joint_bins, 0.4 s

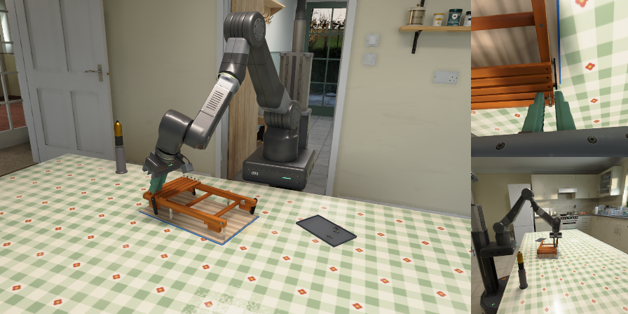R joints 12 53 80 -31 53 111, 577 -265 92, -12 -39 -91, 97 -24 -2, 13. Torso joints 432. Base. Camera 1383 274 504, -90 -32 -31, -34 94 3

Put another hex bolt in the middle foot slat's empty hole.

120 112 124 173 149 96 30 128 128 128 128
